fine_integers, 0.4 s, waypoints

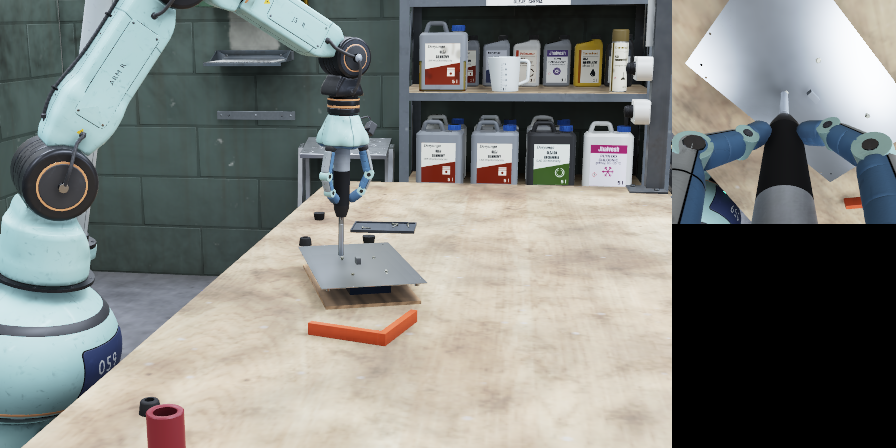R 375 308 926, -3 0 -100, 57 -82 -2, 24, tips 0 -19 146, 17 10 145, -18 10 146. Base. Camera 685 -1395 1244, -18 96 -21, 98 18 -1
37489,30793,92591,-29911,-9323,464,2368,0,-1945,14575,1690,998,14544,-1763,1035,14581,0,0,0

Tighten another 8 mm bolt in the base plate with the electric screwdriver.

37430,30806,91934,-29999,-9355,273,881,-200,777,13057,-1325,-587,12346,1581,-1256,11759,1,-44,1
